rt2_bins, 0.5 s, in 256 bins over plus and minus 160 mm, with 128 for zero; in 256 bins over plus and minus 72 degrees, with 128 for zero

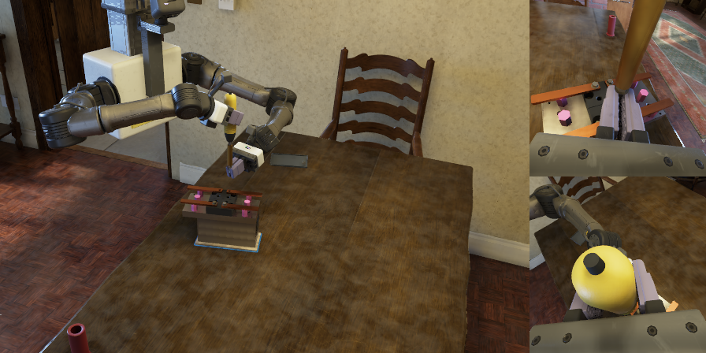R 559 -91 407, 15 87 -47, 98 -17 0, 35. L 557 -90 224, 9 -97 -23, -100 -9 0, 5. Base. Camera 1515 -1132 1046, -54 67 -51, 77 64 4

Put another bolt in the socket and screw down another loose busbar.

0 128 128 128 128 128 128 200 128 128 130 128 128 128 255 128 128 128
